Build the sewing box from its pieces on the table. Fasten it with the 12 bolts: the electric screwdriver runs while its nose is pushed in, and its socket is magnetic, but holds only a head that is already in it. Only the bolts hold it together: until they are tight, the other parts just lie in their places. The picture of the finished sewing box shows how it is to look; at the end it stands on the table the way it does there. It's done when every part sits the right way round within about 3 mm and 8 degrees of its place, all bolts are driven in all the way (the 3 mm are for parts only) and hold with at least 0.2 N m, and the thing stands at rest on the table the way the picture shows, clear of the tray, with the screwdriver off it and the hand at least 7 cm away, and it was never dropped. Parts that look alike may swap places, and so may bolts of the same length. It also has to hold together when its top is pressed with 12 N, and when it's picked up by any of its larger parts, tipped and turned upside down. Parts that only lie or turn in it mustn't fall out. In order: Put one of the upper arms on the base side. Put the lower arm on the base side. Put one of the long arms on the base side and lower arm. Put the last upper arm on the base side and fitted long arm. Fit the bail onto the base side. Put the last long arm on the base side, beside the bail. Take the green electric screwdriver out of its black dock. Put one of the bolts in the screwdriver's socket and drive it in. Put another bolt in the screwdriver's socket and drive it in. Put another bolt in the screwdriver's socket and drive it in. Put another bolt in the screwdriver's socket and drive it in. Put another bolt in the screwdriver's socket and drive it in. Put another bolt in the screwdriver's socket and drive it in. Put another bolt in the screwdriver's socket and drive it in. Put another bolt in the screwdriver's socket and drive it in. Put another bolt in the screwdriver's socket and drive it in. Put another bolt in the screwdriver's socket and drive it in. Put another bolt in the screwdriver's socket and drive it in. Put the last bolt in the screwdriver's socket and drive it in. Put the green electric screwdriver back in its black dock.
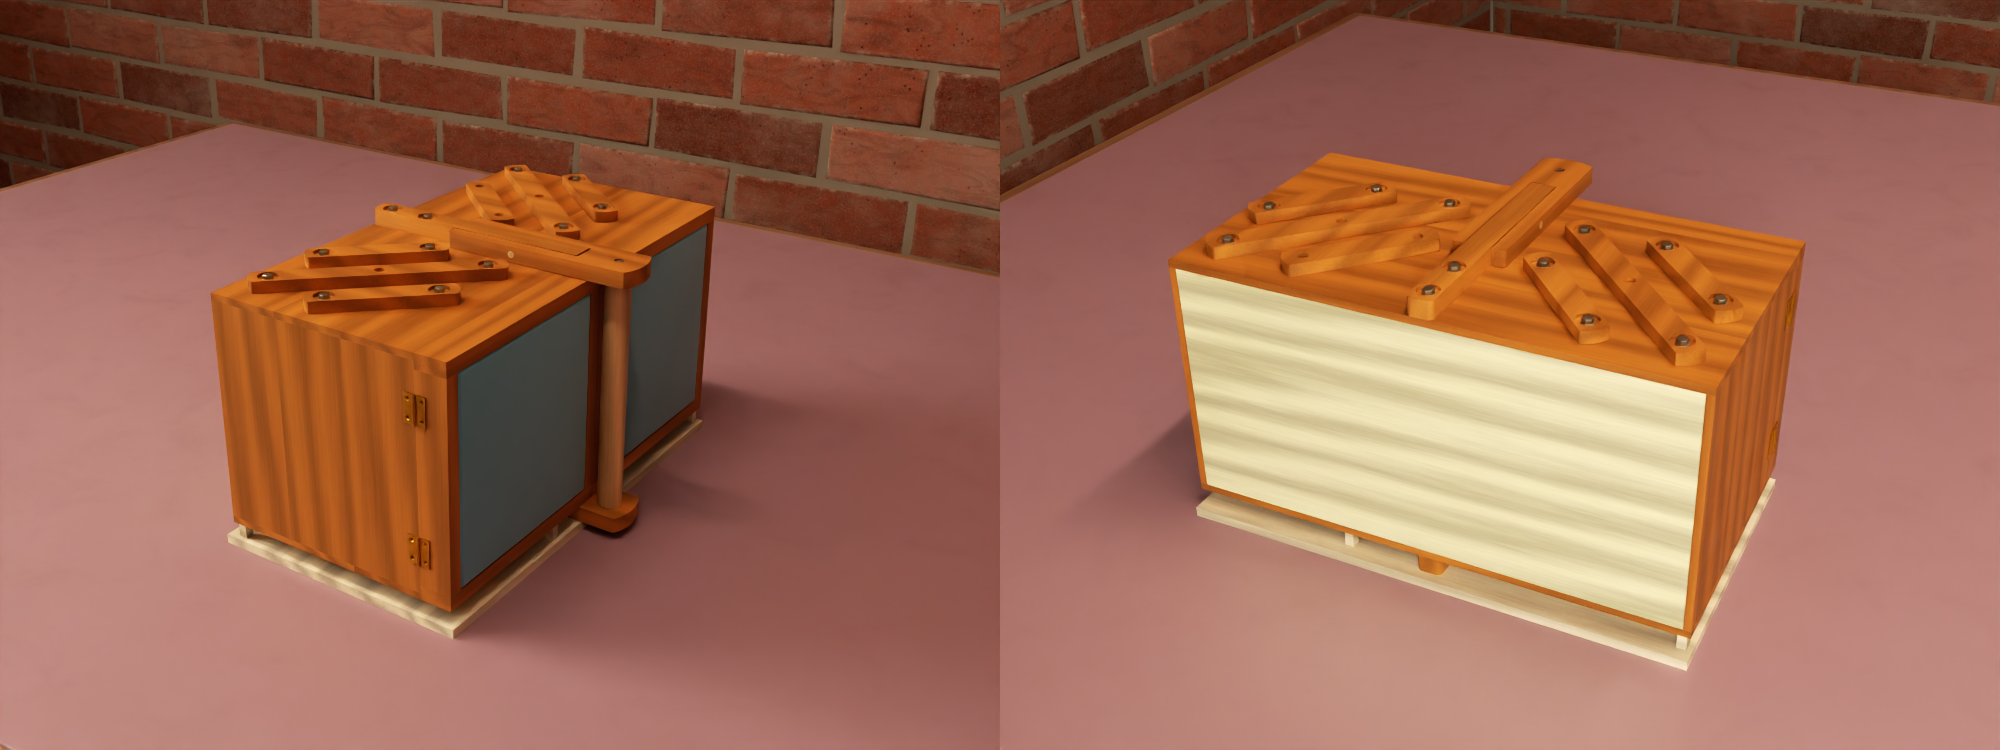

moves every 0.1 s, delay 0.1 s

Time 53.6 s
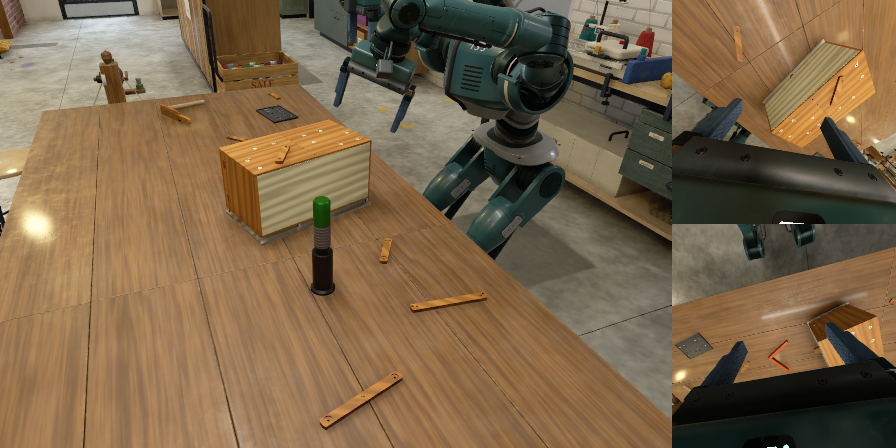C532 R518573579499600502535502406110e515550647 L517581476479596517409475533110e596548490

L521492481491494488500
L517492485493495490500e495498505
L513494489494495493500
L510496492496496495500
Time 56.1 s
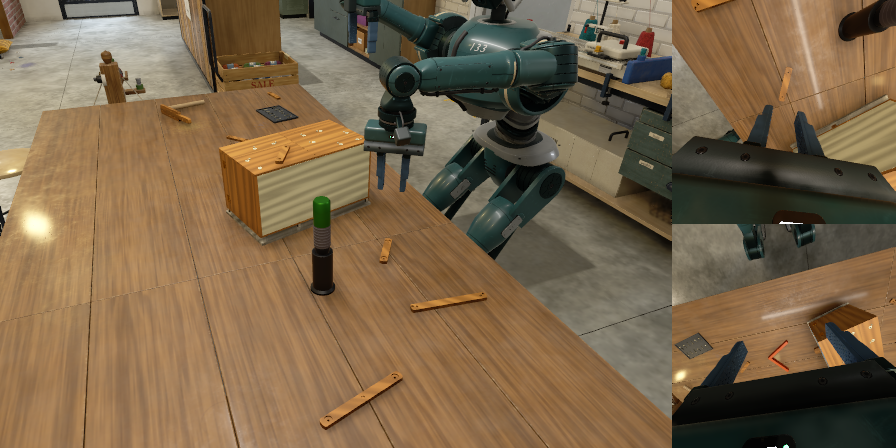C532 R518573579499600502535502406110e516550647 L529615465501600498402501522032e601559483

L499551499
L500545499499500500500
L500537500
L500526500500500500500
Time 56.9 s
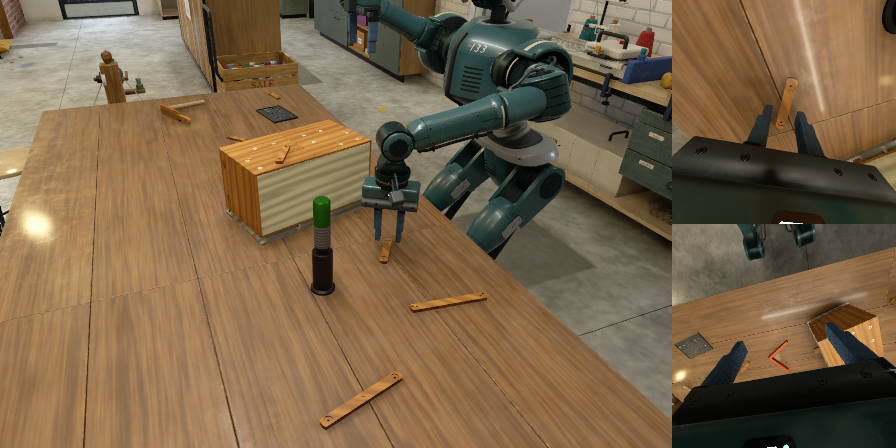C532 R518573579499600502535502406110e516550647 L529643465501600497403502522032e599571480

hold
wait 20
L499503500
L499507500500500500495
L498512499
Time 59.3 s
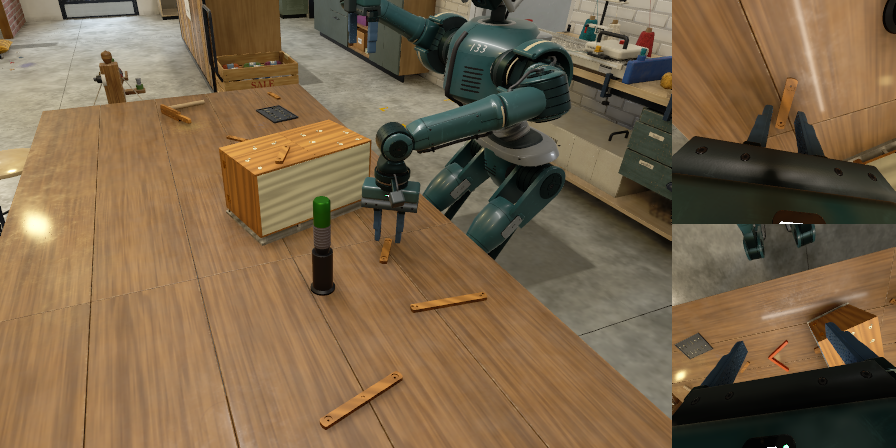C532 R518573579499600502535502406110e516550647 L529644465501600498403502522030e599572480

L498516499
L499515500
L500511500
L501506500
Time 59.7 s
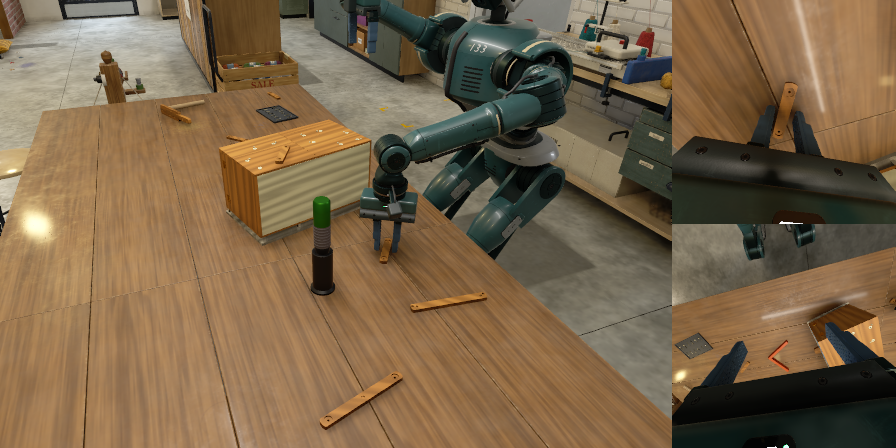C532 R518573579499600502535502406110e516550647 L528649465501600498403502522027e597574480

hold
hold
L500500500500500500473
hold
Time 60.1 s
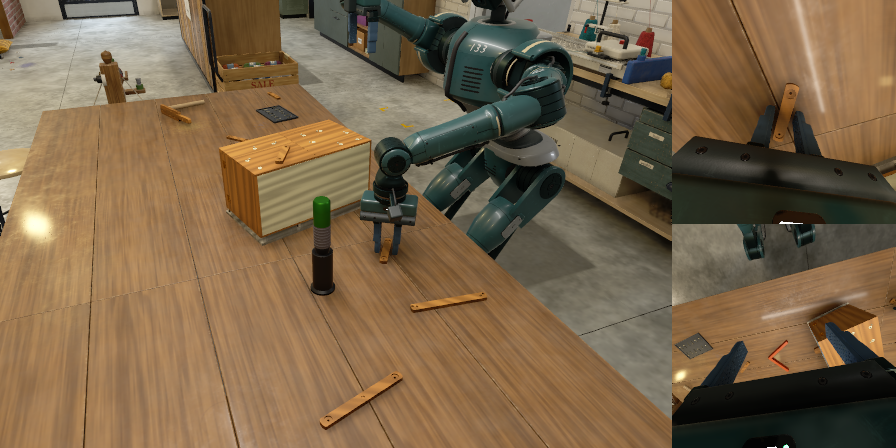C532 R518573579499600502535502406110e516550647 L529650465501600497403502522027e597575480

hold
hold
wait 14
L500498500
L500493500
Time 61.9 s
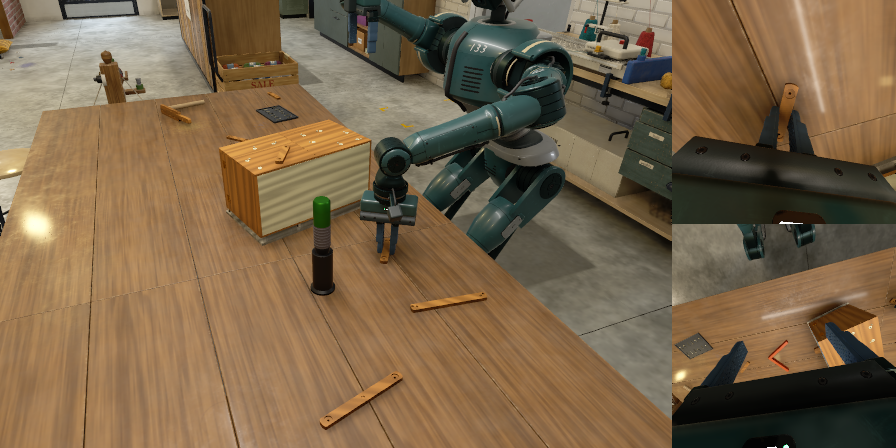C532 R518573579499600502535502406110e516550647 L529650465501600497403502522014e597575480

L499485500
L498476502
L496472505499501500500
L492471507497502500500
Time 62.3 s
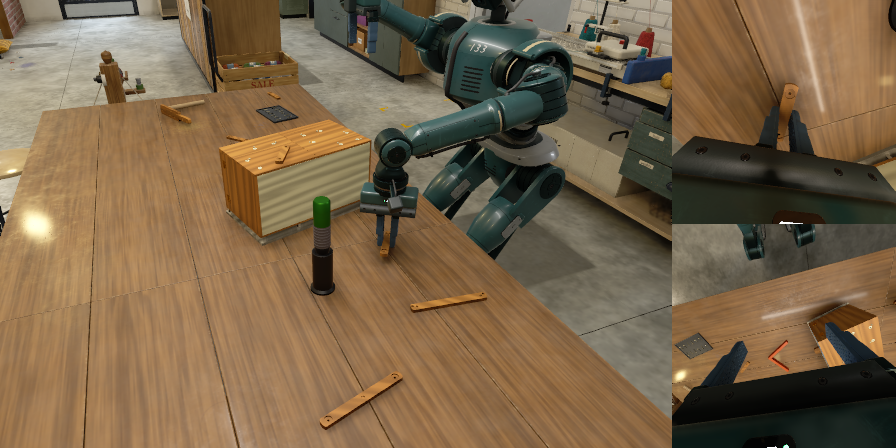C532 R518573579499600502535502406110e516550647 L528644465501600497403502522014e598572480

L488469510493505499500
L485464512488507499500
L482460513484509498500
L482459513482511497500e483472517
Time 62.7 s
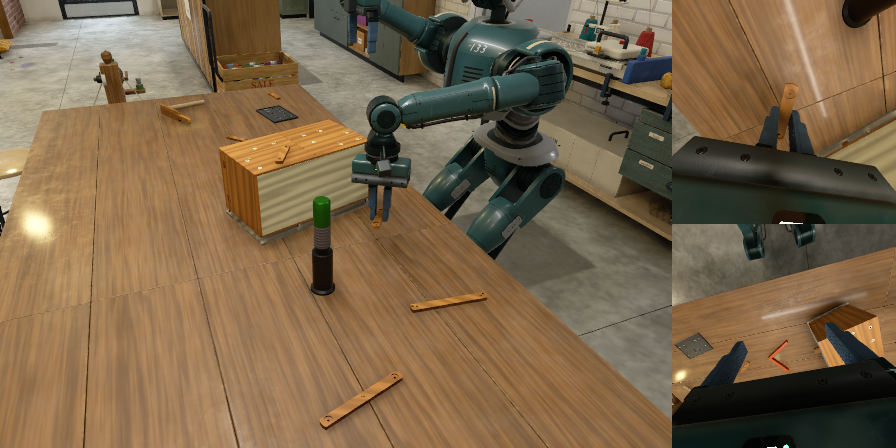C532 R518573579499600502535502406110e516550647 L523630469501599487404505528014e596565483

L481460513480512496500
L479460514479513496500
L478461515479512495500
L478460516479511494500
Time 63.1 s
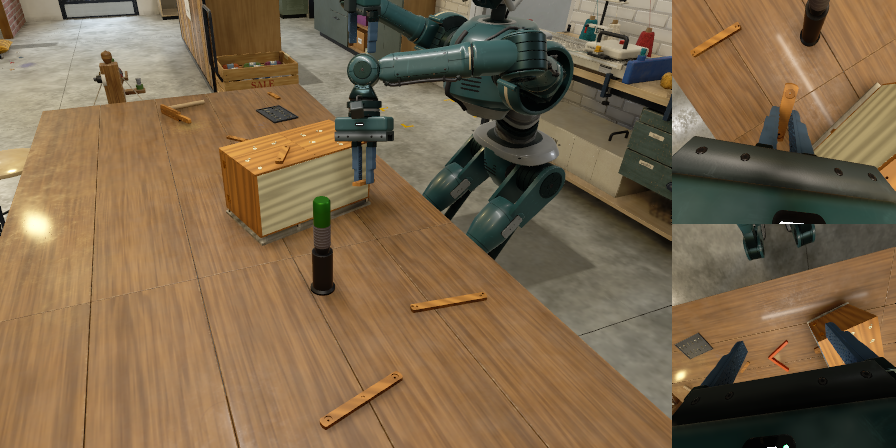C532 R518573579499600502535502406110e515550647 L515612475501591458411520542014e587554491

L478460517480511493500
L478461518481509493500
L479466517484507493500
L481472516488505495500
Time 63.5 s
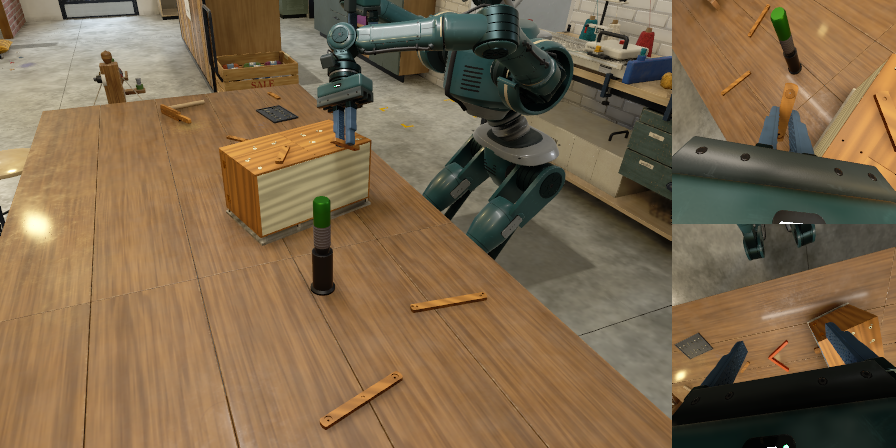C532 R518573579499600502535502406110e515550647 L504592484501572431423545545014e574545508

L485480513493504497500
L491487508496502498500
L495493504498501499500
hold
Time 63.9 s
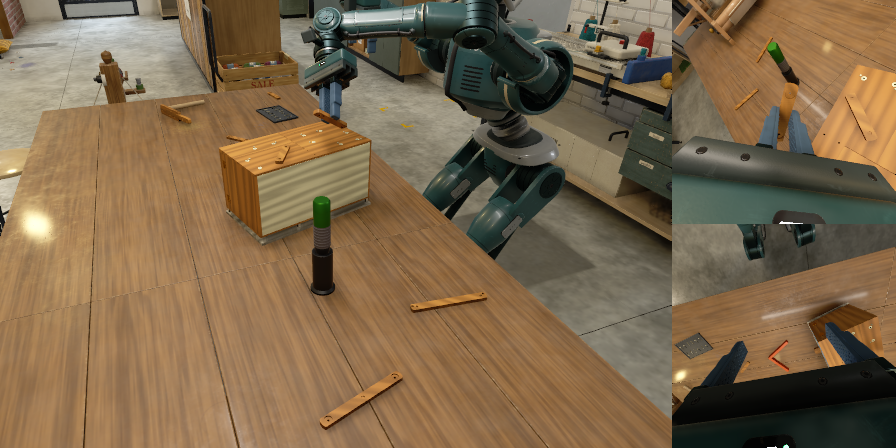C532 R518573579499600502535502406110e515550647 L498585489501565424427553544014e570545515

hold
hold
hold
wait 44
B506499495
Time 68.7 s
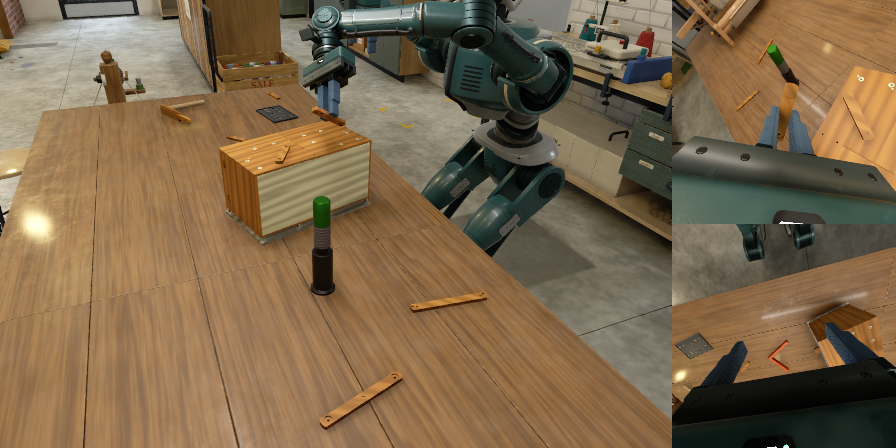C532 R518573579499600502535502406110e515550647 L498584489501564424427553544014e570545515

B518496485
B532492473
B544489464
B552487457
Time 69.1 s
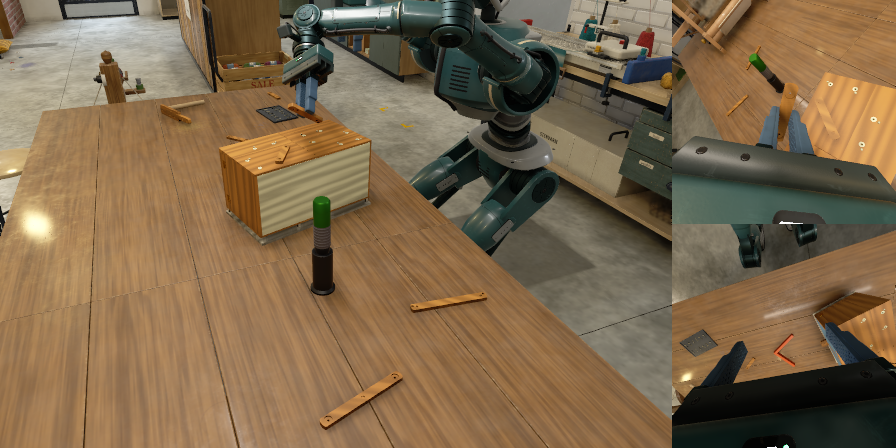C532 R504573585499600502528502404110e506550653 L477584496495564424431553549014e550545517

B556486453
B555486453
B551488458
B542490465
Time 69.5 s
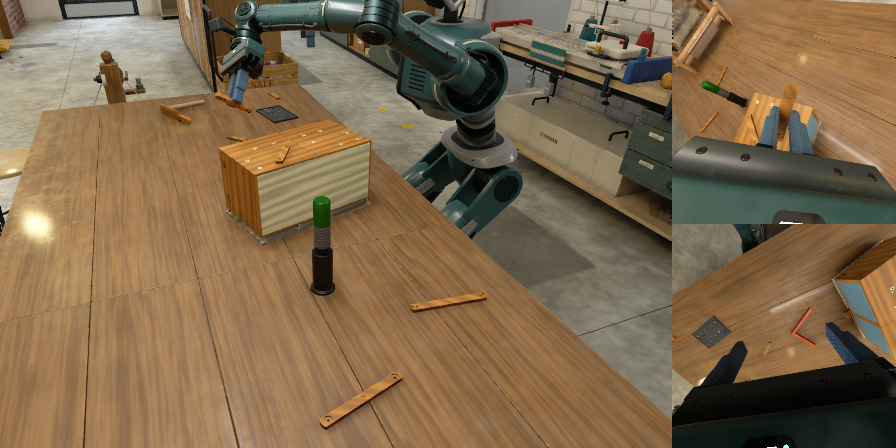C532 R479573597499600502516502401110e492550663 L442584512486564425437553557014e522545523

B530493474
B516496486
hold
hold
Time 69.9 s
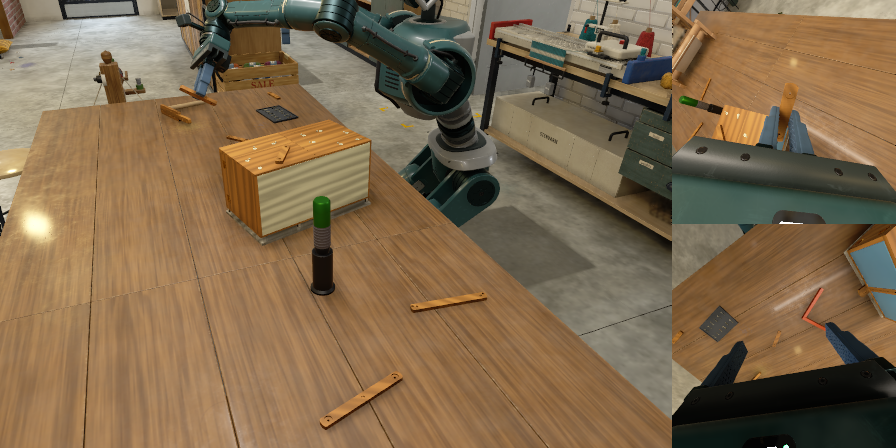C532 R467573604500600502510502400110e482550671 L424584523481564426441553561014e500545529

hold
hold
hold
hold
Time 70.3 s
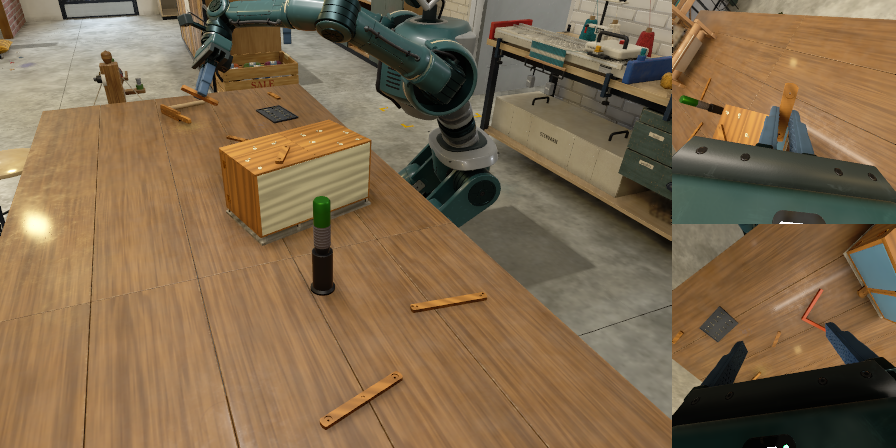C532 R468573604499600502510502401110e483550671 L425584522481564426441553561014e501545529

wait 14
R500501501500500500460
R500503505500501500460 L502501498501499500500
R498507511500502500460e503498514 L504502496502499501500
R496512520500503500460e507495525 L506502494504498502500
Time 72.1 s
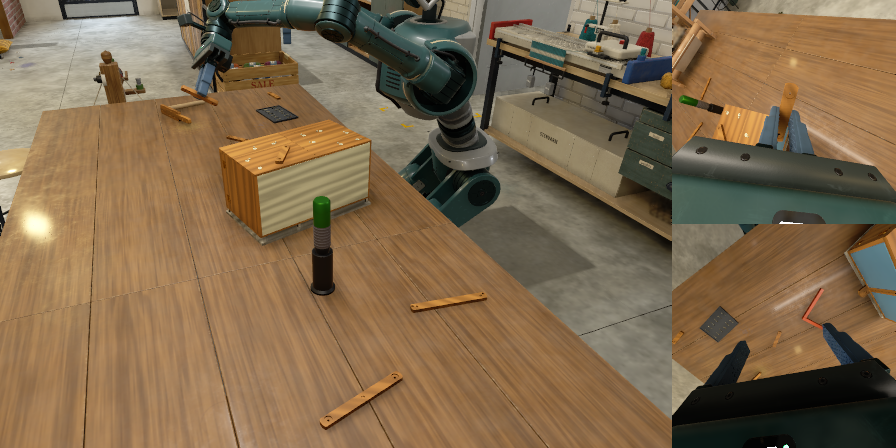C532 R467574605499600502509502400099e483550672 L425584522482565426441553561014e501545529

R495516530500504500460e510494535 L509503492507496503500
R492520538500506500460e514494542 L512506489510493504500
R491524543500509500460e518496544 L515509487513491505500
R491526545500510500500 L516510487516489505500
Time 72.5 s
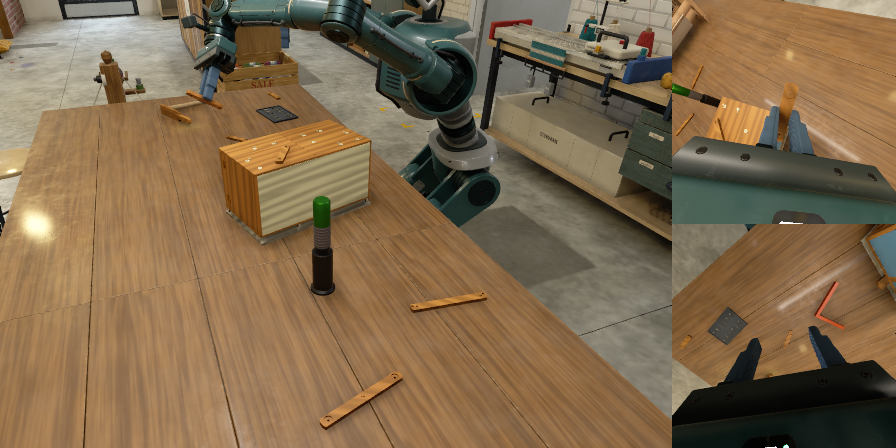C532 R465581617499600502503502400063e487548686 L429586518483571432435544562014e504544522

R490525545500510500500e513514539 L516509488517487505500
R490526545500511500500 L516508487517486505500
R491526545500512500500 L516508487517485504500
R491525545500513500500 L515508488517485503500
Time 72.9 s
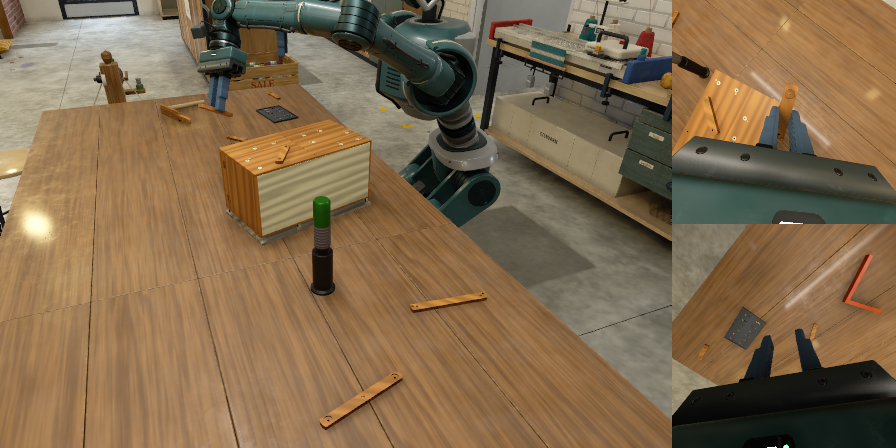C532 R460594639500600502485502401032e495555707 L437591512488586451419520555014e512546507

R489524545500513500500 L515509488517485502500
R490524544501513500500e517515526 L516509488517485501500
R491525544501513500500 L516508488516484500500
R491525544500514500500 L516506488515484500500
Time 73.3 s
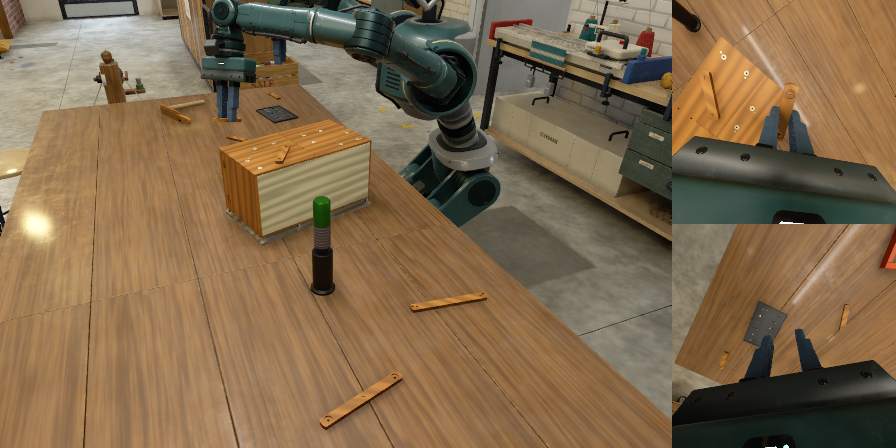C532 R456603656500600502468502405032e500561717 L443594507494595470409507540014e517549500

R490525544500514500500 L516506488515485499500
R489525544500513500500 L516507488513487498500
R489525544500513500500 L514507488510489498500
R489525545501513500500e515510512 L511505491506493499500
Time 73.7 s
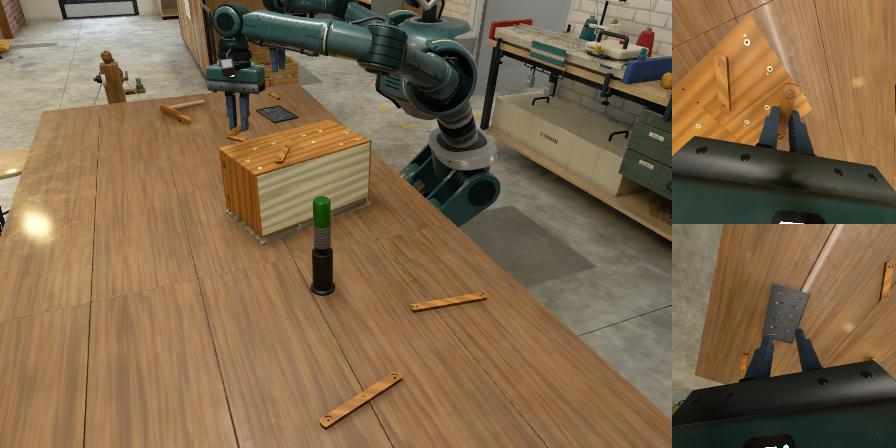C532 R451614676501600501449501414032e508569726 L450597502499600491402501520014e523553492

R490525546501513500500 L508505493504496499500
R490524545500513500500 L508508493502498499500
R491525545500512500500 L508511493
R490524544501511501500 L506512494
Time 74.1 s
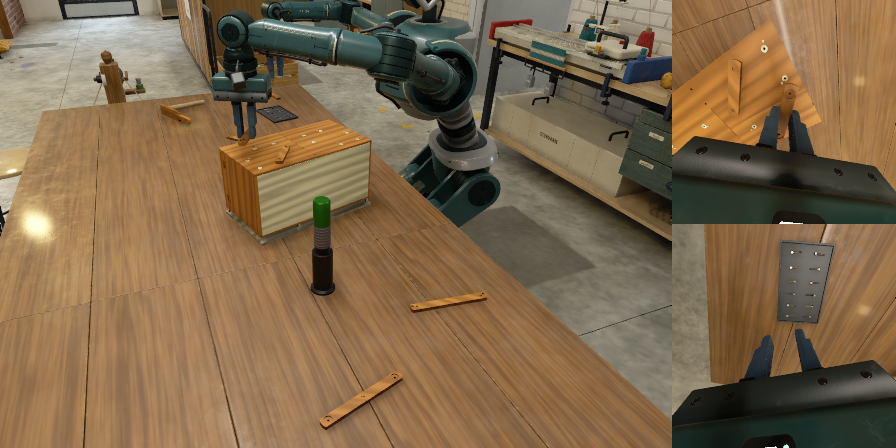C532 R446627698502600501431502427032e515575731 L455601498501600498401502512014e527557487

R489524544500511501500 L503512496
R489524544500510500500 L501510498
R490524543500508500500 L500507499
R492522538501507500500
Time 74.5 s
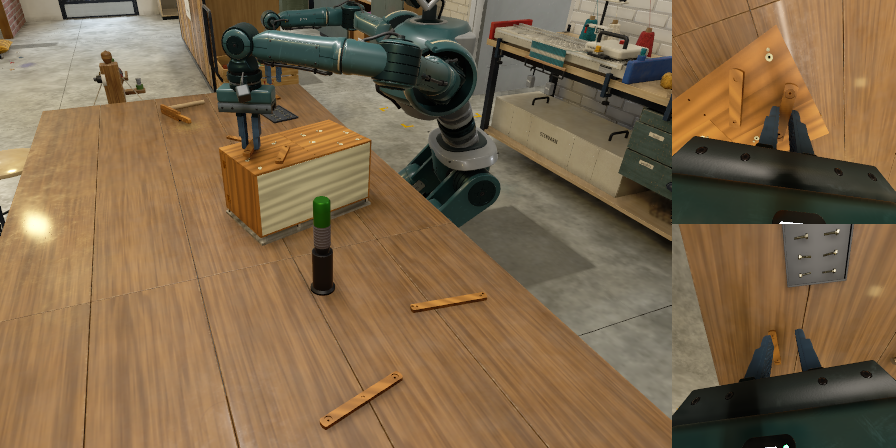C532 R441637718502600501421502439032e515579732 L456605497501600498401502512014e528559486

R494519532501505500500
R495513521500503501500
R497507512500502501500
R499502505
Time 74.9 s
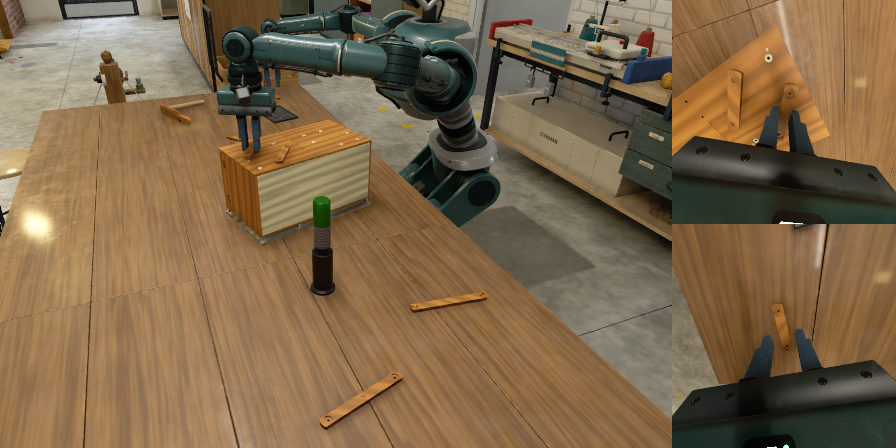C532 R438644729502600501417502444032e514580731 L456606497501600498401502512014e528559486

hold
hold
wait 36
L500501500
L499502500
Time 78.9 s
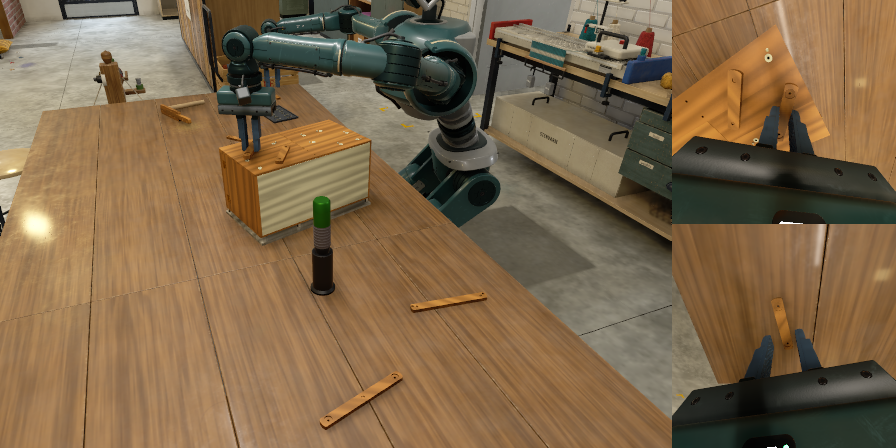C532 R438645731501600501416502445032e514581731 L456606497501600498401502512014e528559486

L499504500
L499505500
L500506500
L500506500
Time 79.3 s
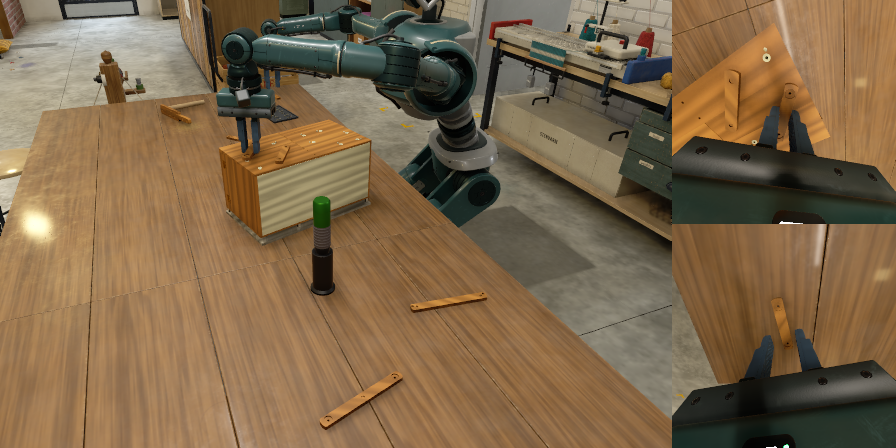C532 R438645731501600501416502445032e514581731 L456607497501600498401502512014e528559486

L500505501
L500500500
hold
hold
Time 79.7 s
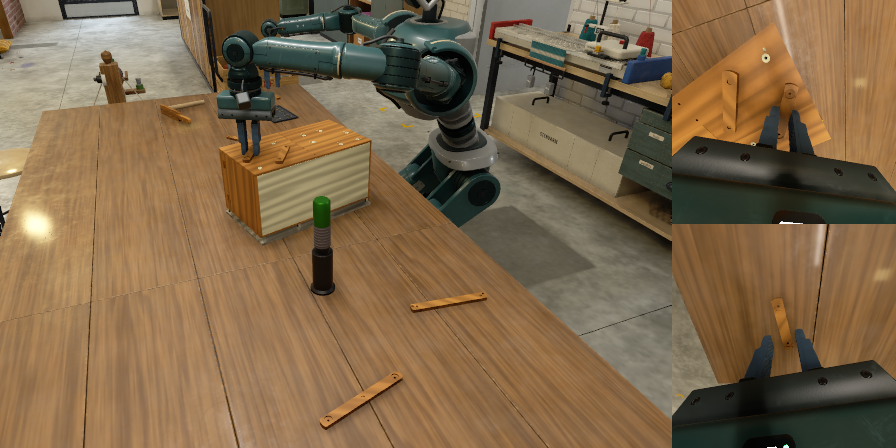C532 R438645731501600501416502445032e514581731 L456608497501600498401502512014e528560486

hold
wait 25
L500500500500500500514
L500500500500500500508
hold
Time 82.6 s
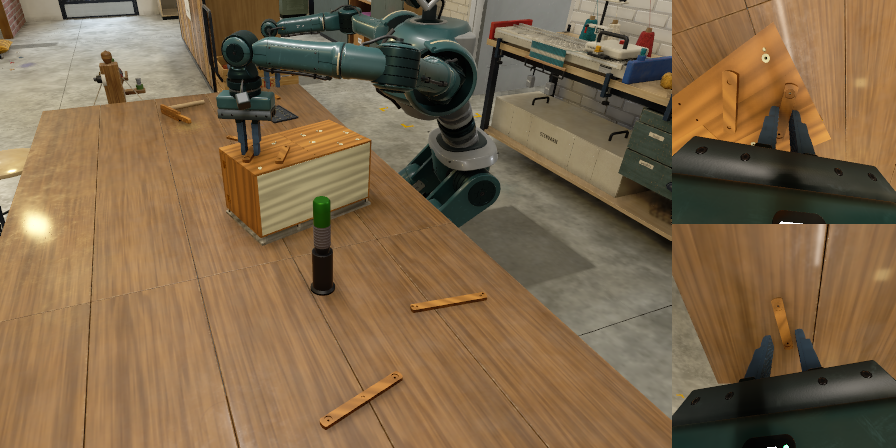C532 R438645731501600501416502445032e514581731 L456608497501600498401502512021e528560486

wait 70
R500501499
R501504498
R502509497500500500495
R502514497
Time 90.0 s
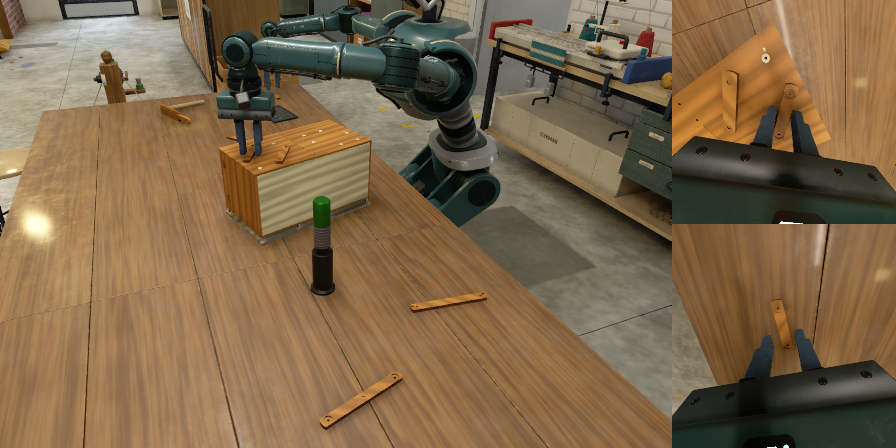C532 R439647730501600501416502445030e514581731 L456608497501600498401502512022e528560486

R501516498
R500514499
R500509500
R500504500
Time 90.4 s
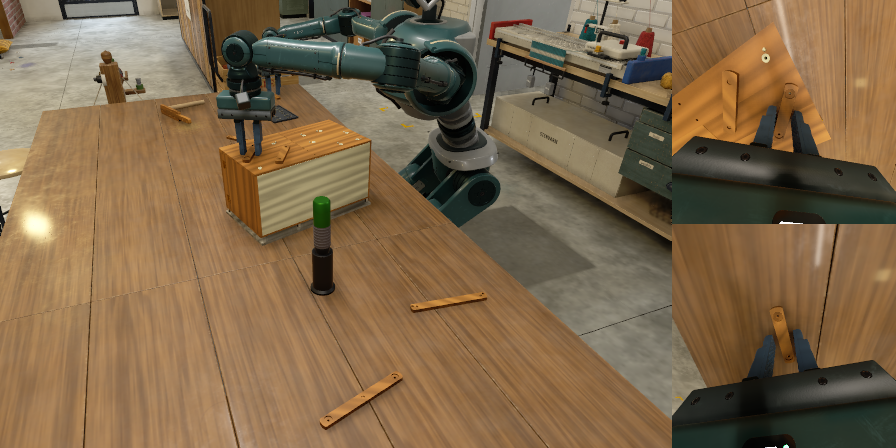C532 R439652729501600501416502445027e514583731 L456608497501600498401502512022e528560486

hold
R500500500500500500474
hold
hold
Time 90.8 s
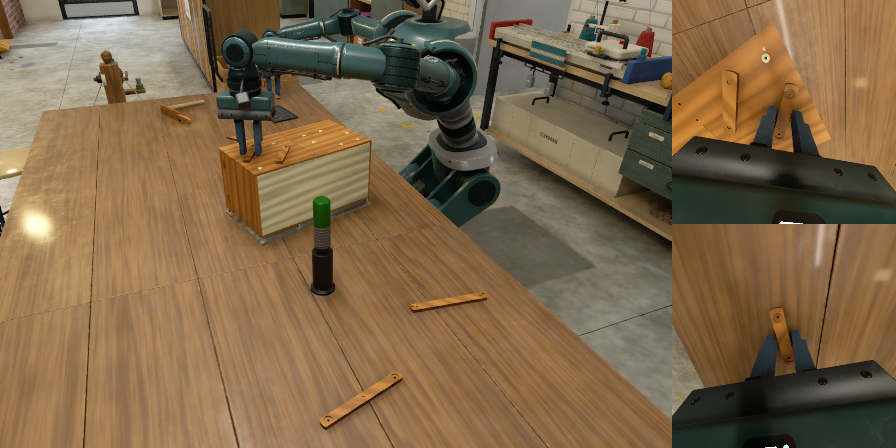C532 R439653729501600501416502445018e514583731 L456608497501600498401502512022e528560486

hold
hold
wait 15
R500495500 L500497500
R500489500 L500494500
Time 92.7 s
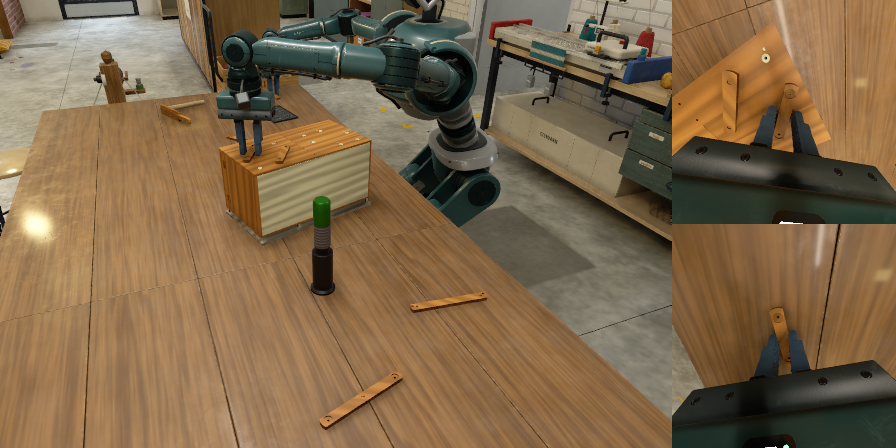C532 R439653729501600501416502445015e514583731 L456608497501600498401502512022e528560486

R501480495 L500488500
R502474488 L500483501
R504475477499499500500 L502479503
R506479467497497500500 L504477507
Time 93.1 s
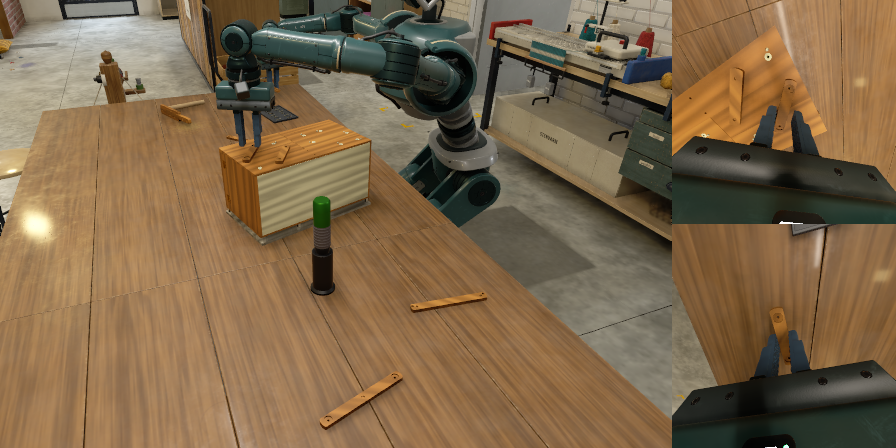C532 R440642724501600501417501445015e515580732 L456601497501600498401502512022e528557487

R507482458495494499500 L507480513501500500500
R507482453494492499500 L510484518504500500500
R507481451494491500500 L515487523507500501500
R507480452493490500500e495492497 L518487528510500501500
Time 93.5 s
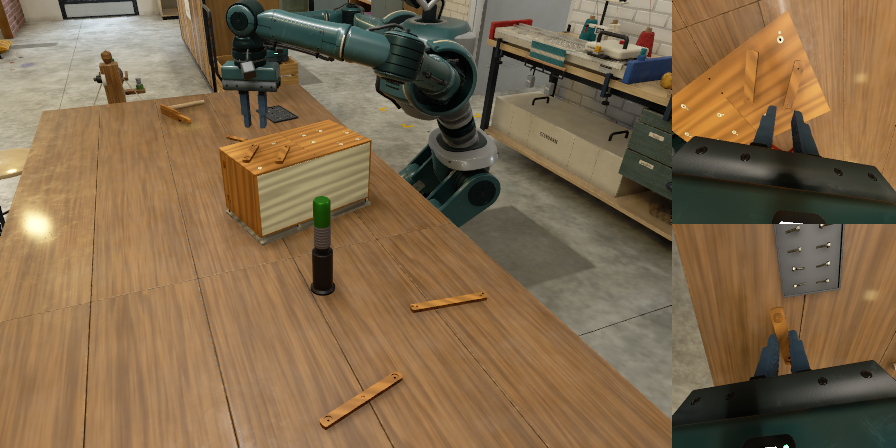C532 R443634704501600494423497436015e515579732 L460593505500600503401500512022e531555486

R507480453492489500500 L518486531512500501500
R508481453491489500500 L518486531512500501500
R509481452490488501500 L518485531512500501500
R509480451490488502500 L518483531513500501500
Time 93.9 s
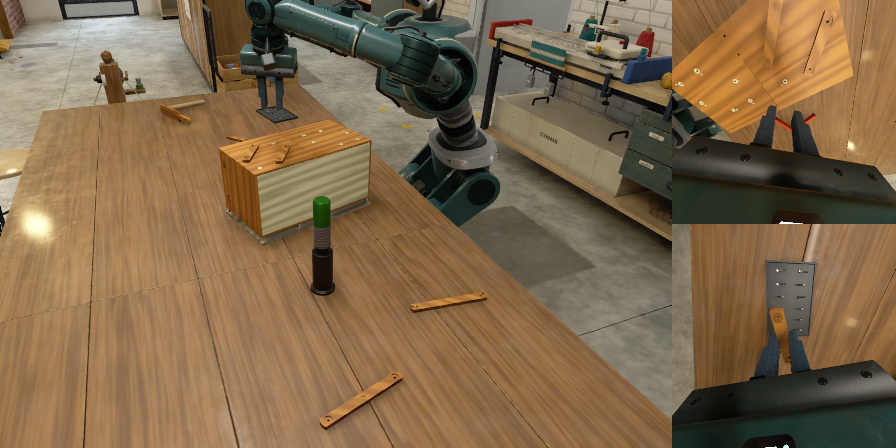C532 R446626686503599483434489426015e513577731 L467588517499598518401496512022e535555484

R508481452490488502500 L516484529512500501500
R508481453490487502500e491493493 L514486525509500501500
R508480454490487503500 L512489520507500500500
R508479454489487504500 L510492515505500500500e506498500
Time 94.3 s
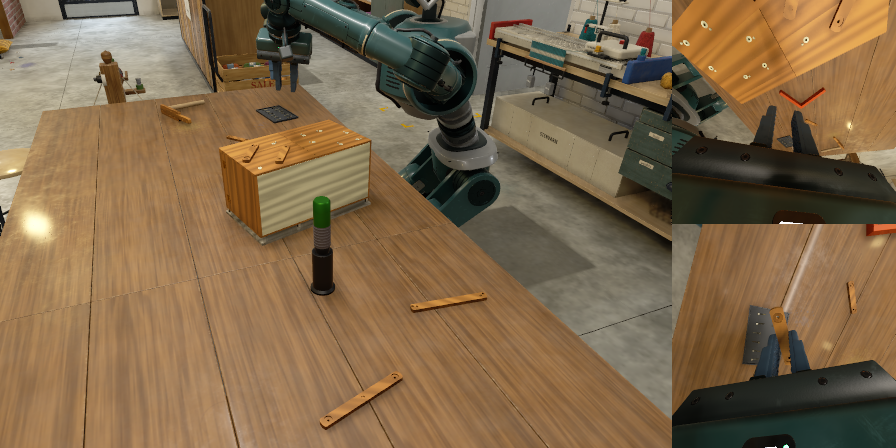C532 R450617664504595469450475417015e510575728 L474581529497594533401493511022e539557482

R507480454489488504500 L507495510
R507480454490488504500 L504497507501500500500
R507480454490488505500e487493488 L502499503
R508480453490489505500
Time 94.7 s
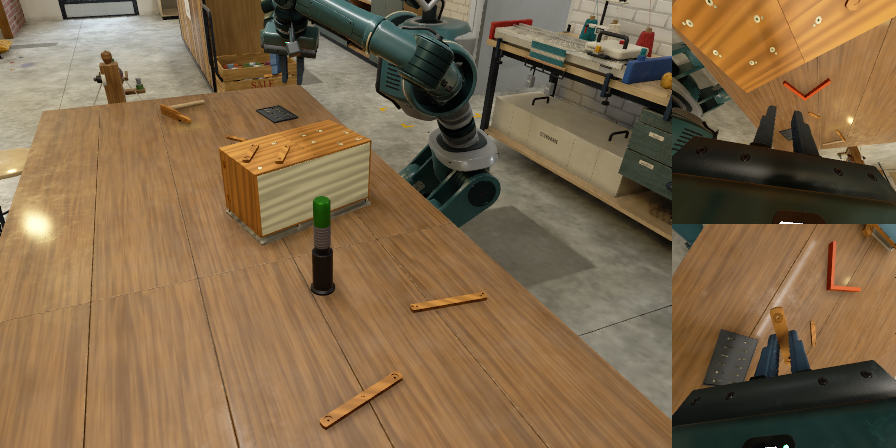C532 R454608644505590456468460414015e504573724 L477579533497593536401492510022e541556482

R508479453490490506500
R507479453490490506500
R507480453490490505500
R508480452491491505500e483492480 L500500500
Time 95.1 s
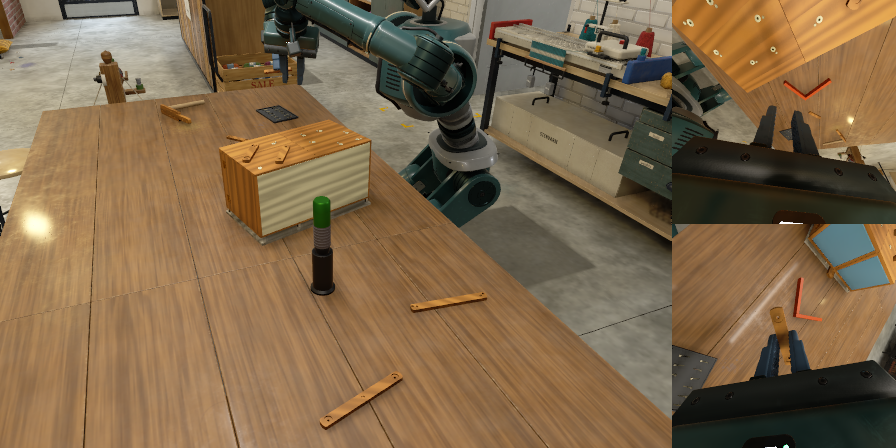C532 R458599623506583444485445418015e498571717 L477579533497593536401492510022e541556482

R508480453492493505500
R507480454493494505500
R506482459494495504500
R505485467496496503500
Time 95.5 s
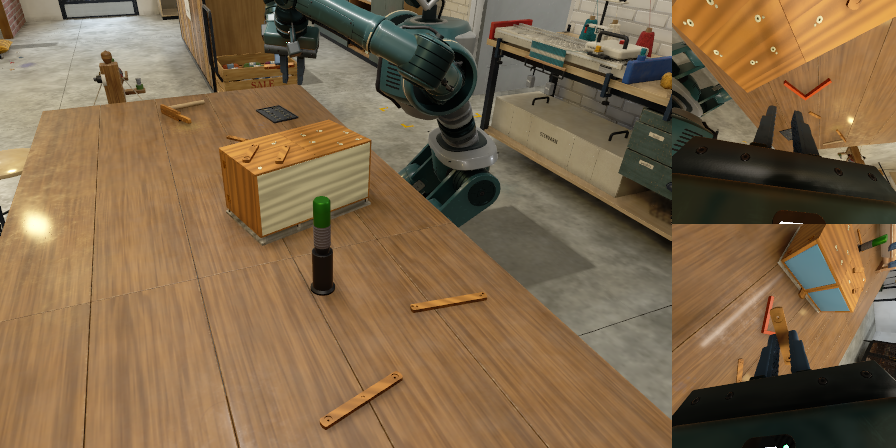C532 R462589601507576435499435424015e488567705 L477579533497593536401492510022e541556481

R504489477497497502500
R502494486498499501500
R501497494499500501500
hold
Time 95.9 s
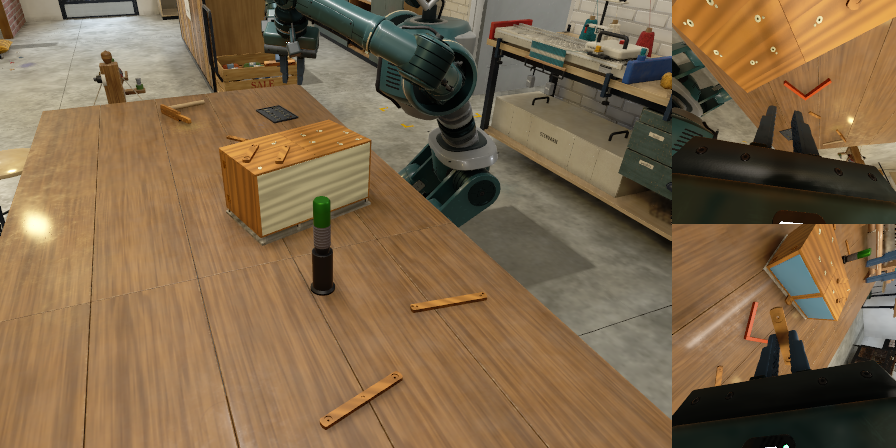C532 R463586594507574433502433426015e486566700 L477579533497593536401492510022e541556481

hold
R500500500
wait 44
B500500501
B500502509
B500505522
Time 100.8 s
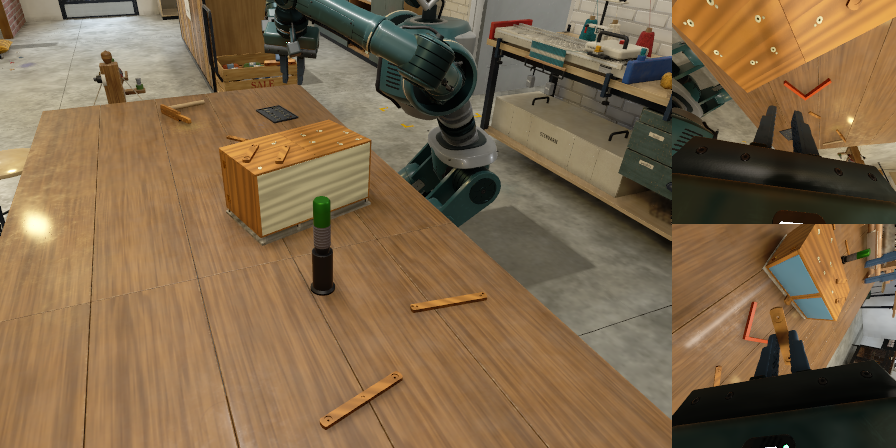C532 R463585593507574433503433426015e486566700 L477579532497593536401492510022e541556481

B500509536
B499512549
B499514559
B499515566
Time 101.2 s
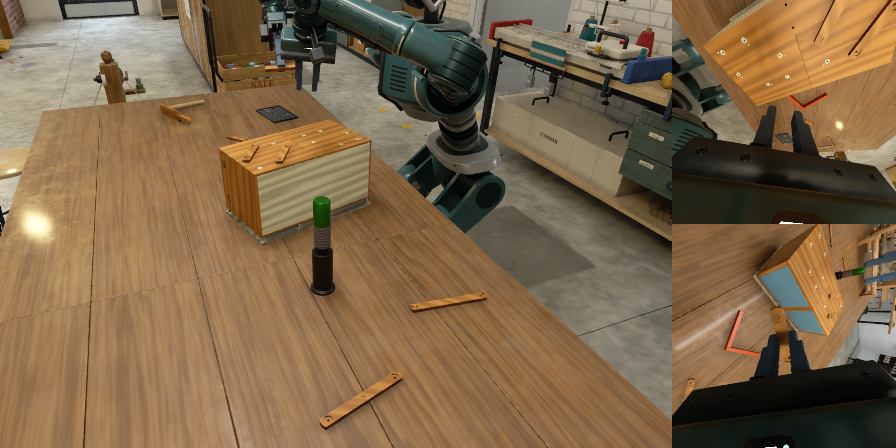C532 R466586576515574435512433427015e478566687 L488579517492593536400492498022e555556476

B499516571
B499517572
B499517570
B499515566
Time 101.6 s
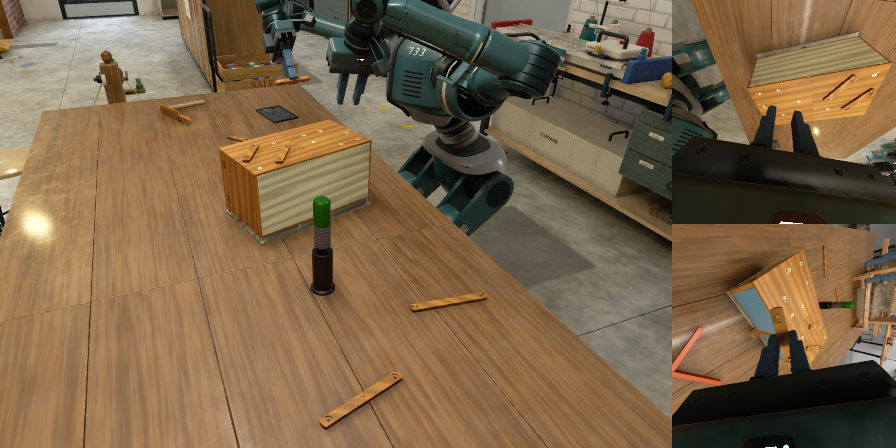C532 R477586547529574440527433431015e464566659 L511579495485593533403492477022e585556468

B499513558
B499511547
B500508535
B500505521
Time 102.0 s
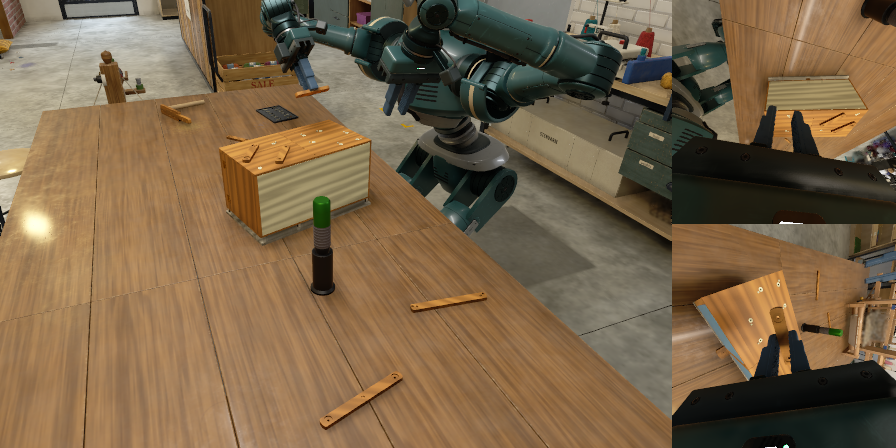C532 R490586527538574445538433436015e458565633 L532579481479593530408492461022e611556467

hold
hold
hold
hold
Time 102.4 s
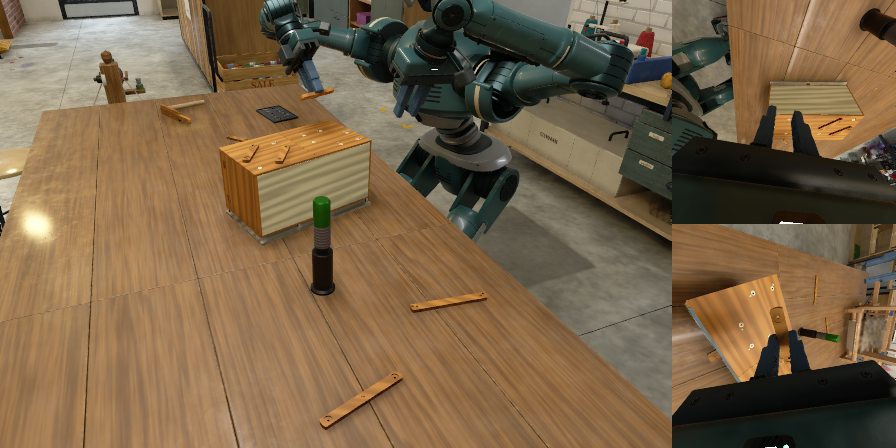C532 R492585525539574446540433437015e458565628 L534579479479593530409492459022e616556468

hold
hold
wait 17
R500501499501500500500 L501501499500501500509
R501502498503502500500 L502505496499502500500
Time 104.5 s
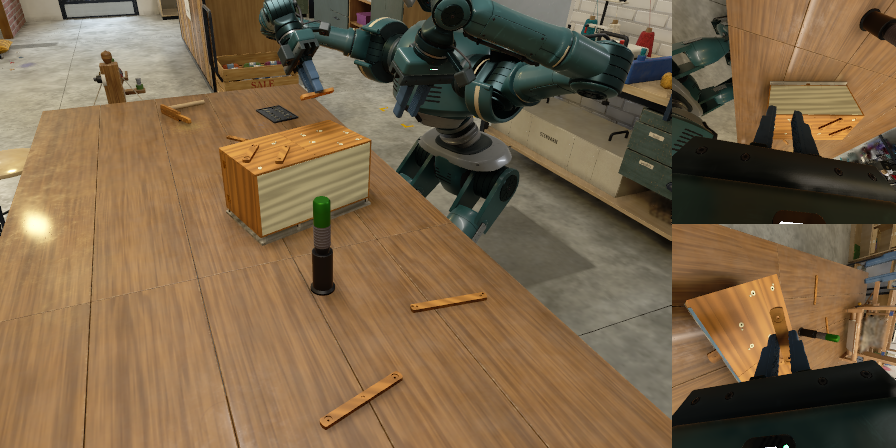C532 R492585525539574446540433437015e458566628 L535579479479593530409492459022e616556468

R502504496505504500500 L504511491498504501500
R502507493510507501500 L507519485496509502500
R503509491514510502500 L510526478494514503500
R504510491517513502500 L513533472492520503500
